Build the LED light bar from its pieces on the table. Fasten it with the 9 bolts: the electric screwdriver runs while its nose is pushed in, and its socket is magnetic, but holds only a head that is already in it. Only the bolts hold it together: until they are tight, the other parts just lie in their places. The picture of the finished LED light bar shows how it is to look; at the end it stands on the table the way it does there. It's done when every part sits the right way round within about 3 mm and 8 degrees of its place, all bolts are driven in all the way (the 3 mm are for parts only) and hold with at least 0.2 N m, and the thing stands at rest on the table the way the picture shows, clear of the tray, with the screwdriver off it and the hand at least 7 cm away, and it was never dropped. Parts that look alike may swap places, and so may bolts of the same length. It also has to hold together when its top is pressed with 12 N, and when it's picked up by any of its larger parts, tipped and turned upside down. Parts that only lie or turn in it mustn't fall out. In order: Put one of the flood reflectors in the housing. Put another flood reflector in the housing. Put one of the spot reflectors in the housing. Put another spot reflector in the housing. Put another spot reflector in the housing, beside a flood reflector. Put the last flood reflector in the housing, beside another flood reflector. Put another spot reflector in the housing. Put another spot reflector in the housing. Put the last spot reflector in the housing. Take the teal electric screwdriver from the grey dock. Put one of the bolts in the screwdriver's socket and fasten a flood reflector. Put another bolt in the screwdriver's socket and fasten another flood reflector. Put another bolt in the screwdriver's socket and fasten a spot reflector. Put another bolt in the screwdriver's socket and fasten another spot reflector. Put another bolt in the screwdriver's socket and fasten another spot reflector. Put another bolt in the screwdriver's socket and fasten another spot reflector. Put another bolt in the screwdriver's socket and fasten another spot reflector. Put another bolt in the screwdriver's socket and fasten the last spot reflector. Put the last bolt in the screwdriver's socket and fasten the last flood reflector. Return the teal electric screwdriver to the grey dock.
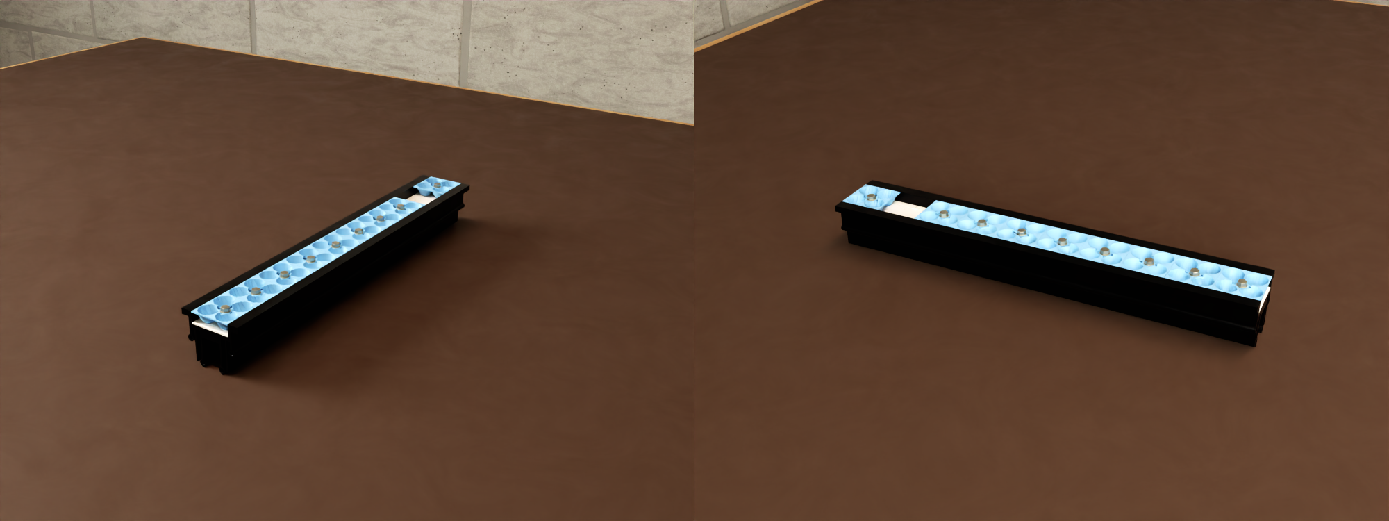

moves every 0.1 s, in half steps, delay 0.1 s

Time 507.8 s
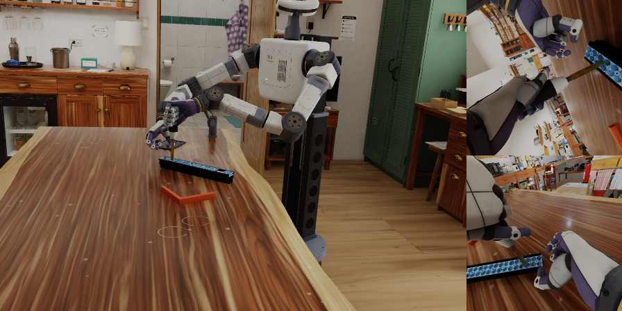C516 R438626702543571444420500440020t517523607i517571607m506543574r490540566l478539559e453582825 L446598678464538414592496460000t565404578i521464584m505469574r489471566l474471562e563598702

R481480577514504510500t500507500 L530510481512498523500
R490488583518506514500t500496500i500499500 L529512482512498523500
R498494590523508518500t500496499i501497499m500500498r500500498l501501499 L530516481512500523500
R500494593526508519500t500499498i501493498m500500497r500500497l501500497 L530516481512500523500
R500494596526508519500t500503498i501493497m500500497l501501497e494470568 L530518481512500523500
